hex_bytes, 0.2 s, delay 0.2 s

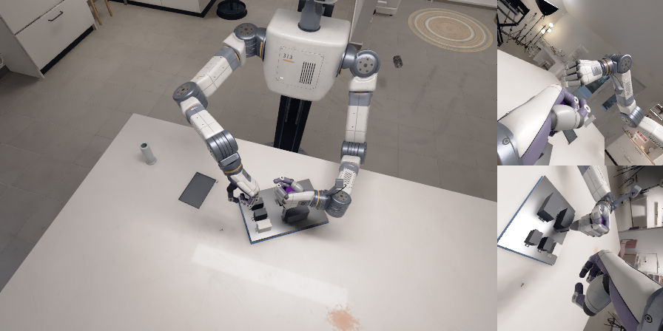R -12 803 395, -26 86 -43, 97 24 -11, 3, tips 18 33 106, 18 60 108, 6 43 74, -10 40 66, -21 39 59. L 102 795 486, -69 0 73, 72 16 68, 0, tips 36 -65 102, 20 -36 70, 6 -34 70, -9 -29 68, -21 -28 67. Base. Camera 1784, 2 83 56, 100 -2 0

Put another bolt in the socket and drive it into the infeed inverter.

800800800800800800F608008008008008008008008008008008008008008008008297FD806800800800FFF800800800800800800800800800800800800800800800800800800
